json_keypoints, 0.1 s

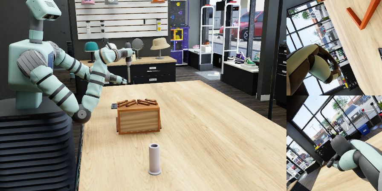R 528 -40 381, 27 96 -3, 96 -27 0, 0, tips 11 46 98, 17 25 96, 5 35 64. L 508 121 166, 58 67 -46, -78 62 -7, 0, tips 15 -34 90, 16 -44 92, 6 -37 59. Base. Camera 355 -1507 543, 16 95 -27, 99 -17 -3
{"right": {"points": [495.9, -155.4, 383.9, 518.6, -37.2, 380.8, 537.9, -42.6, 380.8], "thumb": [11.0, 46.2, 97.5], "index": [17.5, 25.5, 95.7], "middle": [5.0, 35.0, 64.1]}, "left": {"points": [438.2, 39.8, 221.0, 500.0, 126.9, 165.4, 515.6, 114.5, 166.9], "thumb": [15.0, -33.9, 90.4], "index": [15.8, -44.1, 91.8], "middle": [5.6, -36.6, 58.5]}, "base": [0.0, 0.0, 0.000]}

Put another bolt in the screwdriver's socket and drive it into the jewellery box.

{"right": {"points": [499.8, -112.7, 386.8, 507.4, 7.4, 382.7, 527.2, 4.4, 382.5], "thumb": [21.0, 59.3, 90.8], "index": [19.3, 18.5, 90.8], "middle": [5.1, 35.2, 60.7]}, "left": {"points": [429.6, 31.6, 212.8, 498.4, 121.9, 172.7, 513.4, 108.7, 173.5], "thumb": [14.7, -35.1, 89.5], "index": [15.8, -42.9, 91.2], "middle": [5.5, -36.7, 58.5]}, "base": [0.0, -0.1, 0.000]}
